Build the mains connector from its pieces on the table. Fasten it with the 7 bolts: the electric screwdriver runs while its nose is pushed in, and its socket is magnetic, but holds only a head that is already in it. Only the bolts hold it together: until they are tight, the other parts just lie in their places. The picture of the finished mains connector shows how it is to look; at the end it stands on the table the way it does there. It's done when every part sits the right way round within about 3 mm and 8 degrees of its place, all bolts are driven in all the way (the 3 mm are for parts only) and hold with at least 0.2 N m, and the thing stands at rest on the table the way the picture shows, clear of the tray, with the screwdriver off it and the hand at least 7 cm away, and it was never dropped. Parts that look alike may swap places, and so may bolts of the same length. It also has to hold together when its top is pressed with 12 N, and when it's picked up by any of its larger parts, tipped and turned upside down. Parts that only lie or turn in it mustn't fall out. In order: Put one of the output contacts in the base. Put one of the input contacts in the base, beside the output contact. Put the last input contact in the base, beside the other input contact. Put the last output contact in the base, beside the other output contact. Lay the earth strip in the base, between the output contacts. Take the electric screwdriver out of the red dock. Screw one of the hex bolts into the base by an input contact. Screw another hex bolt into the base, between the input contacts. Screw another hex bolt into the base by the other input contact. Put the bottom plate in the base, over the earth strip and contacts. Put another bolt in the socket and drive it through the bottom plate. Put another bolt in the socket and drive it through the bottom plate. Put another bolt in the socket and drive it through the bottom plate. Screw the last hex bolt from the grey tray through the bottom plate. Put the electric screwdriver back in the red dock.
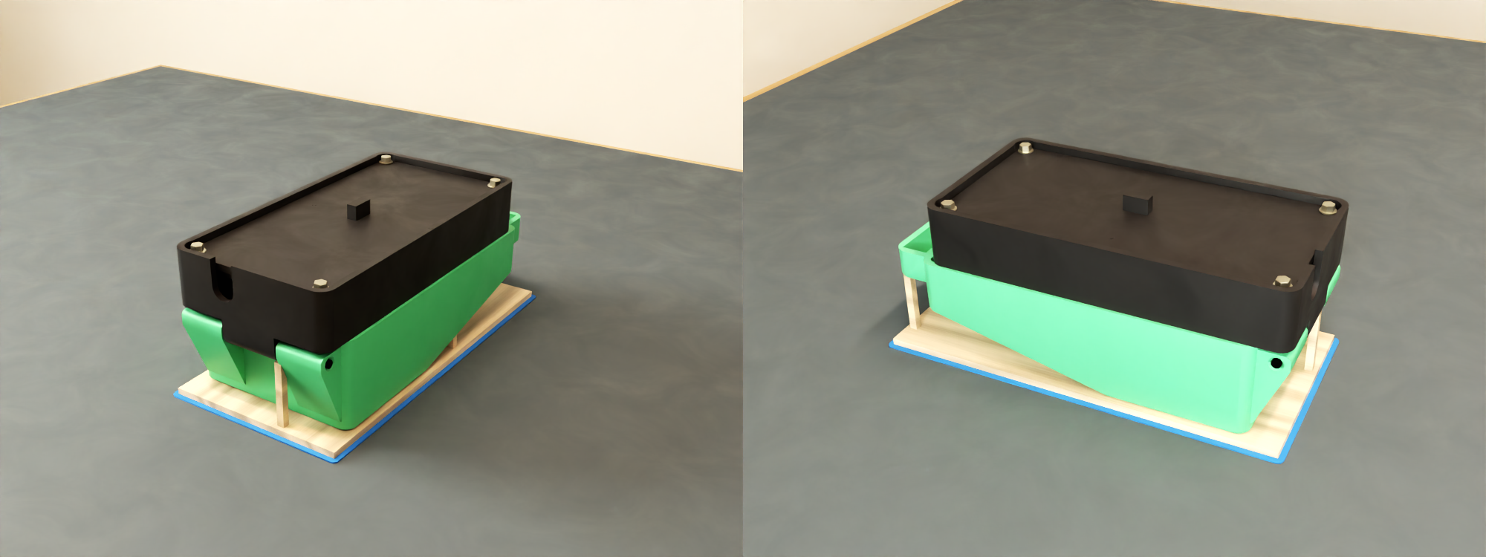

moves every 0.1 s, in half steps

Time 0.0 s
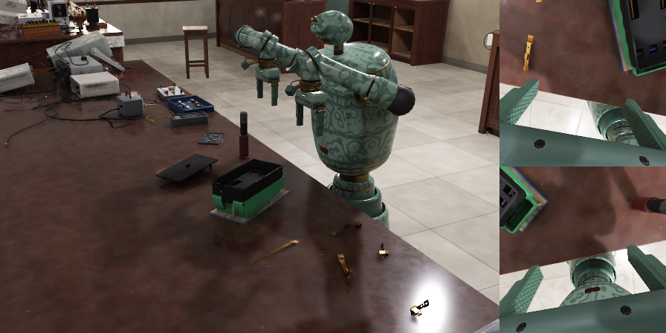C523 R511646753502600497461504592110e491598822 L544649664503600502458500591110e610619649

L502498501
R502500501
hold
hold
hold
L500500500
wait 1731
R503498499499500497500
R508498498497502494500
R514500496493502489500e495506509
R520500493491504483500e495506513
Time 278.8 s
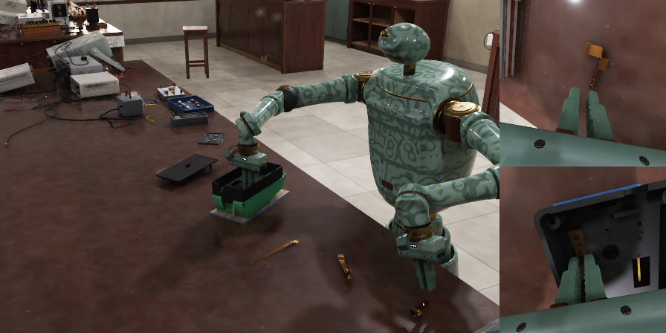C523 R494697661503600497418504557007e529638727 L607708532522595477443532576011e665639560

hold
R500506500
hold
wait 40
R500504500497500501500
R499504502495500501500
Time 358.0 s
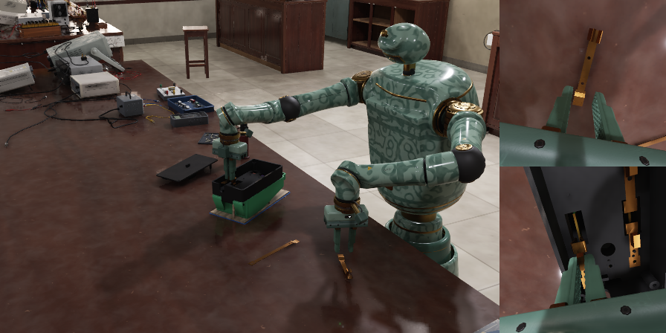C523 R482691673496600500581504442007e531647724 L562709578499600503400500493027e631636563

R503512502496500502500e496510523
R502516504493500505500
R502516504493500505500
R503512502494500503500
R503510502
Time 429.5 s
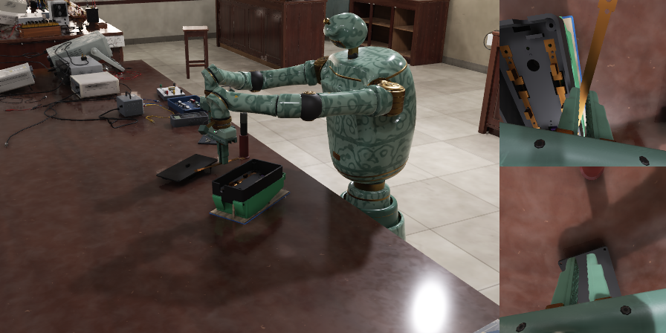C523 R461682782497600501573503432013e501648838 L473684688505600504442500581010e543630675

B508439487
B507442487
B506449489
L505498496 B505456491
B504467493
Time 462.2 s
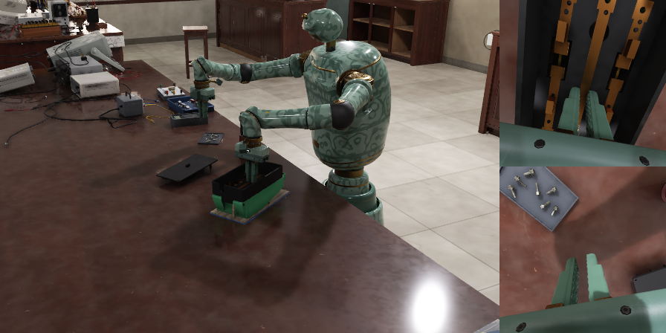C523 R448682821497600501570503428013e490648875 L498701682499600499417500556010e569635666

L502500501500500500514
L502500501500500500505
hold
L501498498
hold
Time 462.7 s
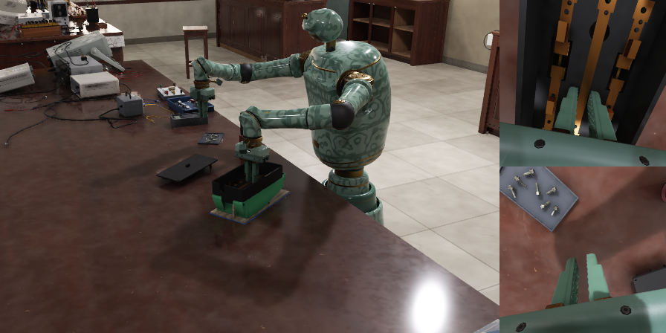C523 R448682821497600501570503428013e490648875 L498701682499600499417500556015e569635666

hold
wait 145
L502492501
L502482501
L501464503
L499446502
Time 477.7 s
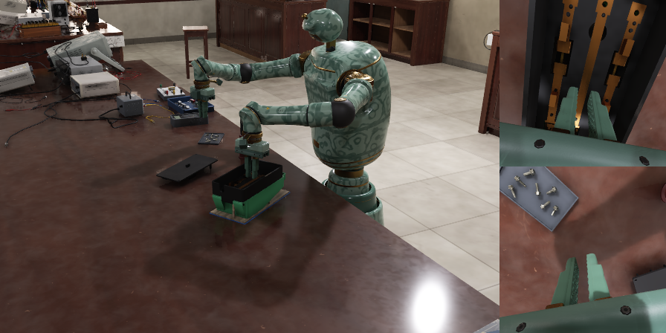C523 R448682821497600501570503428013e490648875 L498696682499600499417499556015e569634666

L499438511500504500500
L500440525500512500500
L497450549499522497500
L495462573499532497500
L495472589499538497500
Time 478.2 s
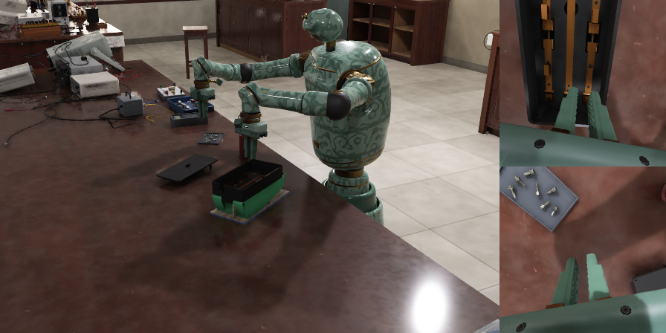C523 R448682821497600501570503428013e490648875 L497683695499600499429501570015e566628667

L494476596501542498500
L494476600501544498500
L495476601501544498500
L496476599501542498500
L495478598501544498534
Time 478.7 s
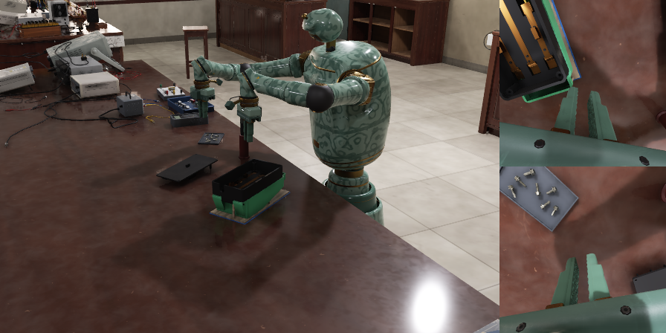C523 R448682821497600501570503428013e490648875 L495676722501600499463502593015e553624675

L494478596502542497500
L493478593501540498540
L494476591501540498511
L497476590501540498500
L496478592503542499500
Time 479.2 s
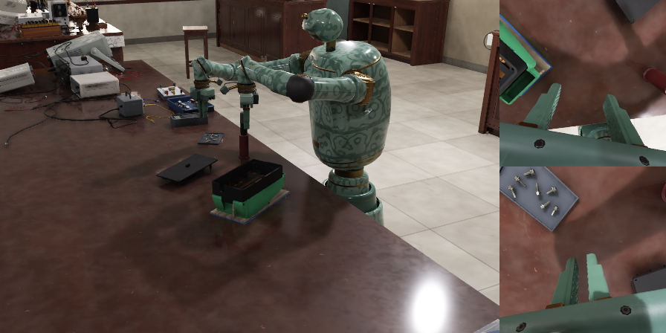C523 R448682821497600501570503428013e490648875 L494670746502600498501502600057e539619688

L496478597503542499500
L495478598501542498500
L495478598500544500500
L495476598502544501500
L496476597503542499500e467500578
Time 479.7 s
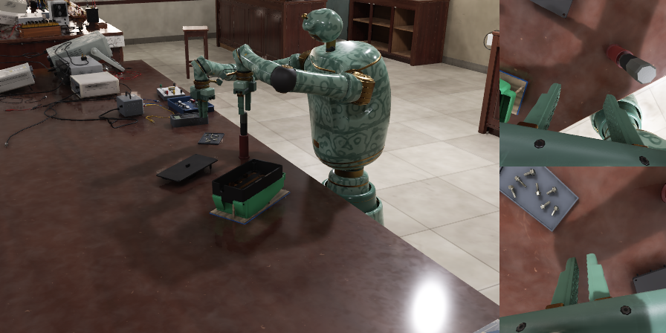C523 R448682821497600501570503428013e490648875 L492665770503600498537501593057e527616708

L497478595503542499500
L497484590502540501500
L496496571502532501500
L496512551502522501500
L497522526502512501500
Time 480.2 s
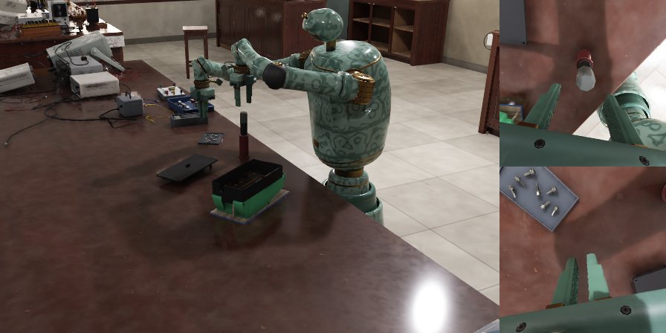C523 R448682821497600501570503428013e490647875 L490664792503600498566499575057e521618727

L500522509
L502514501
hold
L500500500
hold
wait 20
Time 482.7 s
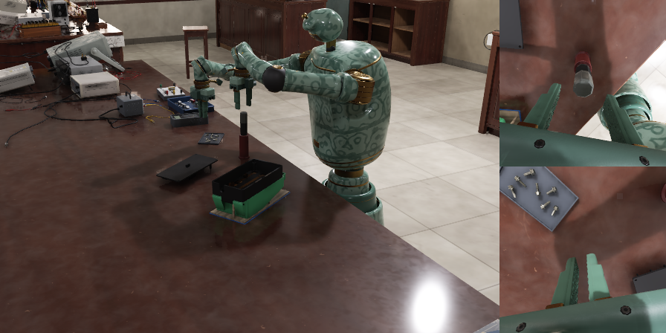C523 R448682821497600501570503428013e490647875 L490667793503600499566499575057e520620728

L502504501
L502510501500498500500e497514501
L502522501
L502534501500498500500
L503546499
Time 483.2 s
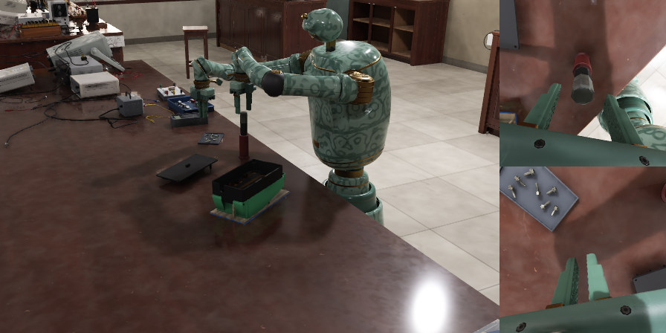C523 R448682821497600501570503428013e490648875 L490673793503600499565499576057e519624728

L503556499
L503558499
L502556501
L502548501
L502540501
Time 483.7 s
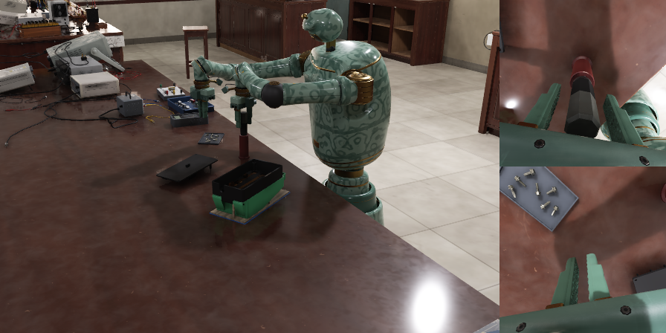C523 R448682821497600501570503428013e490648875 L490687793503600499565499576057e519635727

L500528500e502526501
L500516500
L502506501
hold
hold
L501500498500500500460
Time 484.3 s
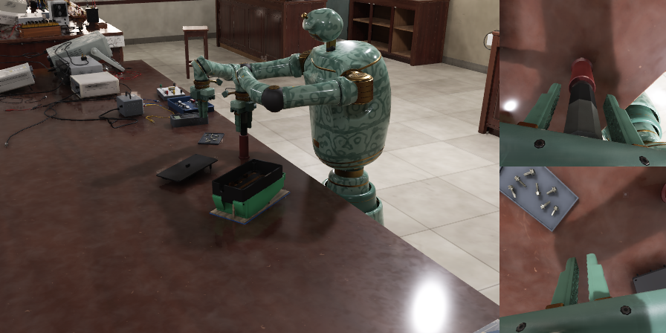C523 R448682821497600501570503428013e490647875 L490691793503600499565499576057e519638727

L501500498500500500460
L502498501500500500460
L502498501500500500490
L502498501500500500490
L502498501500500500490
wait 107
R503502506 L502494501
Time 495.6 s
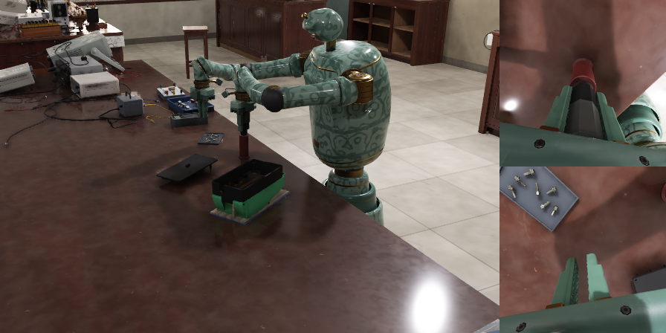C523 R448682821497600501570503428013e490647875 L490691793503600498565499576029e519638727

R506512517500502500500 L502482501
R511524536500504500500 L502464501
R516538557500506500500 L502444501
R517550574500506500504 L500428500
R520556583500506500500 L500414500e501442505
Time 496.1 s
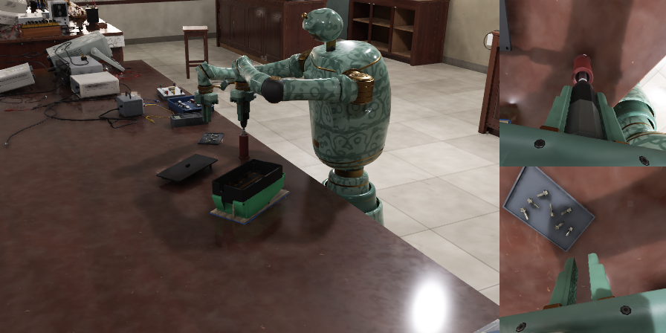C523 R451692835497600501566503425017e495653886 L490678793503600499565499576029e519630727

R520556583502508501500 L500412500
R520556578502508501497 L500422500
R518556565500506500500 L500442500
R513550546500504500500 L502468501
R507540527 L502488501
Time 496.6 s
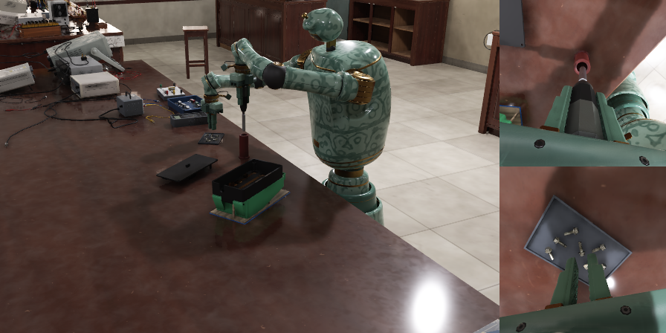C523 R455706852497600502562504422014e506660900 L490663793503600499565499576029e520618728

R505528512
R502514501
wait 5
L501496498
hold
hold
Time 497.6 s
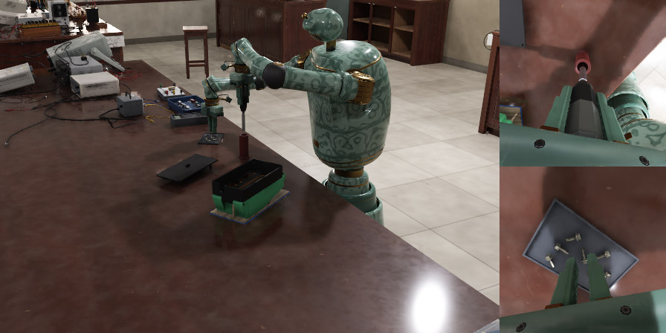C523 R455709853497600502562504422014e507662900 L490663793503600499565499576029e520618728

hold
L502498501
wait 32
R502502501
R503508502500502500500
R503516502
R503522502500502500500
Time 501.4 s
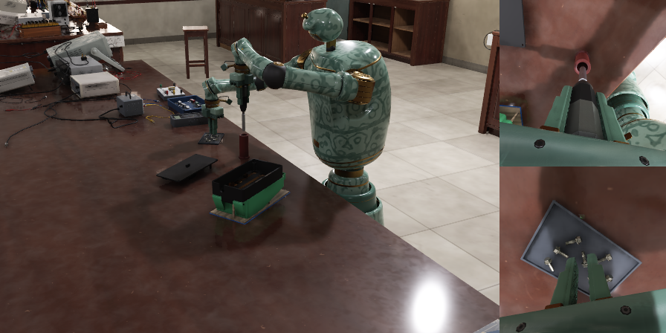C523 R456712853497600502561504421014e508663900 L490663793503600499565499576029e520618729

R504524500500502500500
R504522500
R502516501
R502510501
R500504500
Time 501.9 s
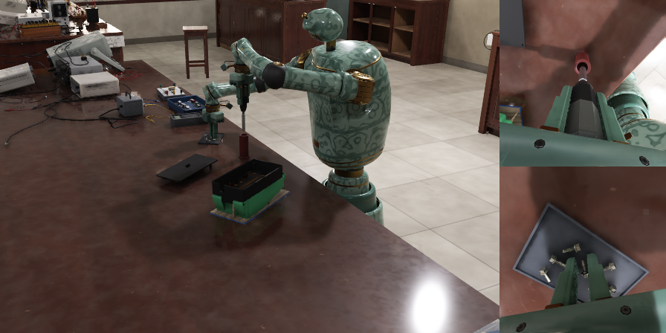C523 R456717853497600502561503421014e509665900 L490663793503600499565499576029e520618729

hold
hold
R503498499500500500486
hold
hold
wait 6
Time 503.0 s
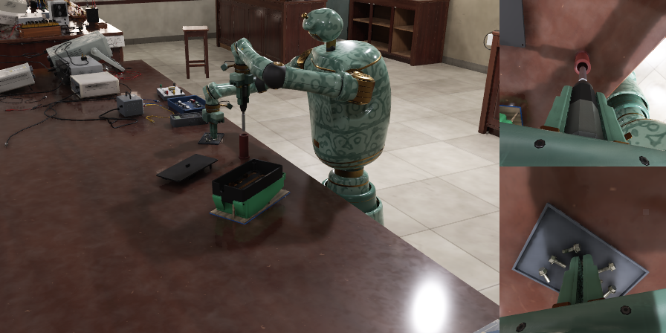C523 R456717853497600502561503421004e509665900 L490663793503600499565499576029e520618729

hold
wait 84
R500494500 L500496496500498500500
R500484500 L497494489500496500500
R503472490498502503500 L492492477500494500500
R506462473495502509500 L489490466500492500500
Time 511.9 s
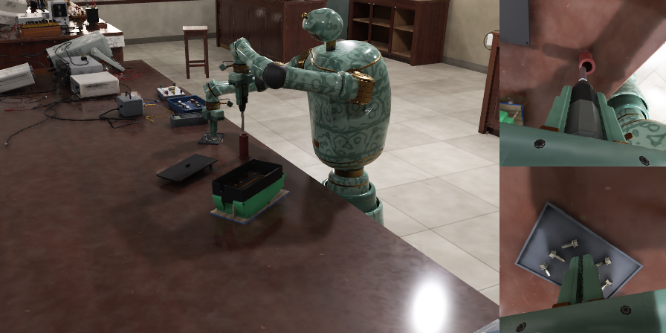C523 R456713852495600501560504420004e509664901 L489662790503600499563499578029e521617727

R507458451492502514500 L485488457500488500500
R508460429488502521500 L484486456500488500500
R510464414485502526500 L482486455500488500500
R512468406482504527500 L482486455499488502500e506500473
R513470404481504529500 L482486455499488502500
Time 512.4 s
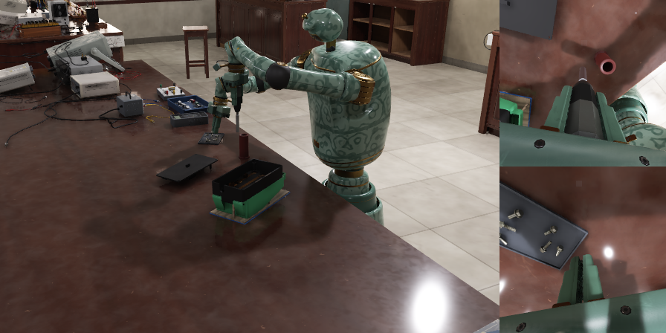C523 R459705833477597491557506418004e507665898 L484659779503600499554499584029e523616719

R512472403481504529500 L482488455498488499500
R512474403481504529500e496534459 L482486455498488499500
R512478403481502529500 L482486455499488502500
R512478403480502530500 L483486453499488502500
R511480405480504530500 L483488453500488500500
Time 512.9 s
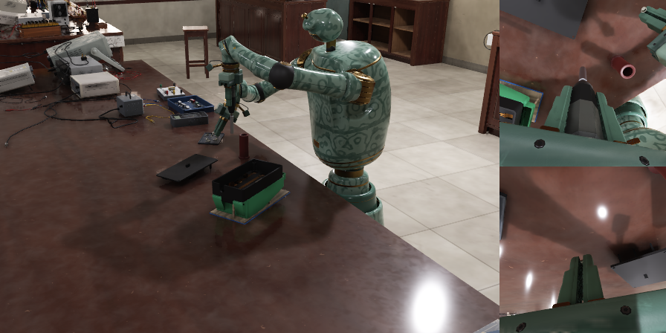C523 R462698804449582475552506415004e506674887 L479656765503600499543500590029e525614713

R511480405480504530500 L485486454500486500500
R513480404479502529500 L484486456500488500500
R514480402479502529500 L482486455500488500500
R514480402480502530500e511540428 L482486455499488502500
R514484402480502530500 L483484453499488502500
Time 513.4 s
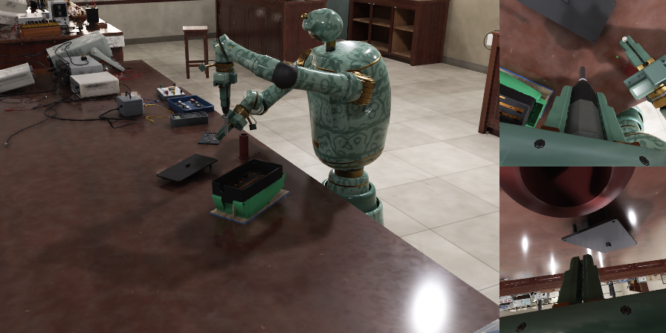C523 R466694778429560463548504413004e507684869 L473653753503600499532500595029e527613708

R514488402479502529500 L485484454500488500500
R515490401479502529500 L485488457500488500500
R514492402480502530500 L485492462499488502500
R514496407481500529500 L489498471499492502500
R516500412480500528500 L495506481500496500500
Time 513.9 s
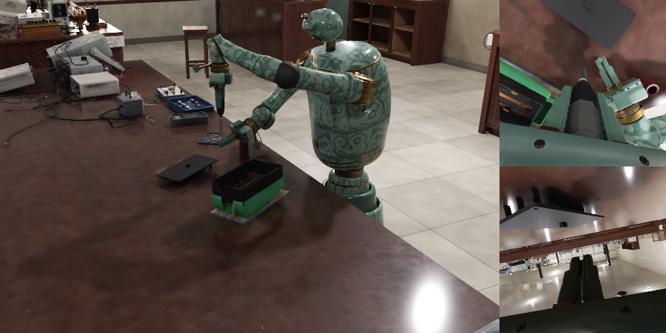C523 R469693751416531456546499411004e511689849 L470652742503600500523500597029e529612706

R516502428484500523500 L498512492
R512502451491500516500 L499510497
R506502473495500509500 L502504501
hold
hold
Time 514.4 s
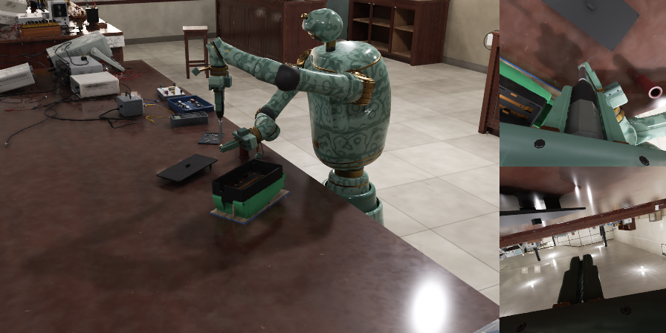C523 R471694741413519454546497411004e514690840 L469654742503600500523500597029e529614705

hold
hold
R500498500
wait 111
L502500501
L500510500
L500518500
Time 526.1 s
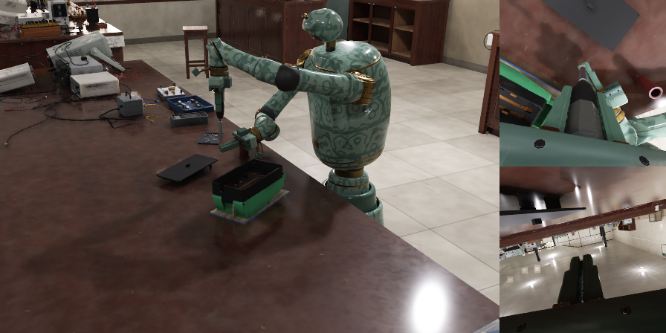C523 R471694742413520454546498411004e514690840 L469655742503600500523500597029e529614705

L500520500
L500518500
L500514500
R502498501 L502508501
L502502501500504500500
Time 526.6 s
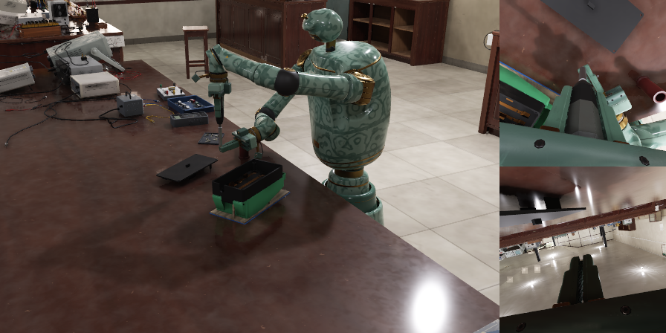C523 R471694742413520454546498411004e514690840 L469660741503600500523500597029e528618704

L501500498500514500500
L501500498500536500500
R502496501499500502500 L503500499500558500500e495526501
L504500500498570499500
L503500502498572499500
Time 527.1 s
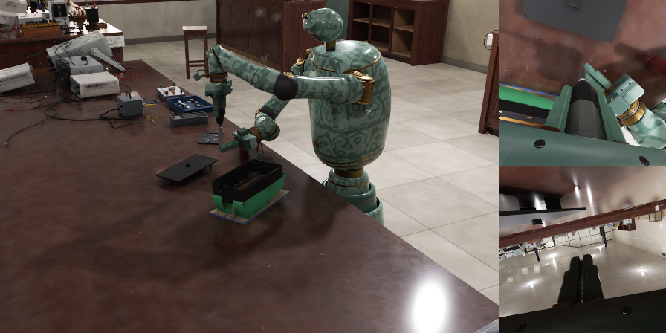C523 R471694742413519454546498411004e514690840 L469660741503600499558499581029e528622704

R500498500 L501502503500574500500
L499502502500570500500
L500502500500566500500
L503500499500556500500
L503502499500540500500
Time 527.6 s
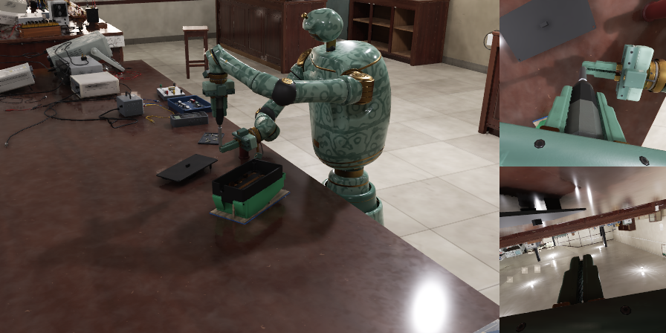C523 R471694742413520454546498411004e514690840 L469660741502600497595499531029e526627705

L503502499500522500500e499500497
L502504501498510499500
L502502501
hold
L503500502500498500500
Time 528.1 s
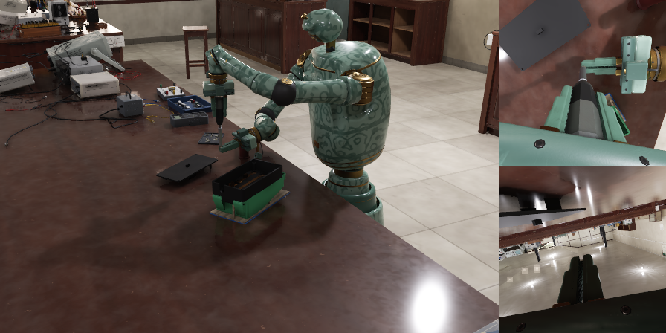C523 R471694742413520454546498411004e514690840 L469660741502600497598499520029e526627705

L502502501
hold
hold
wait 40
L503498502
L505494503
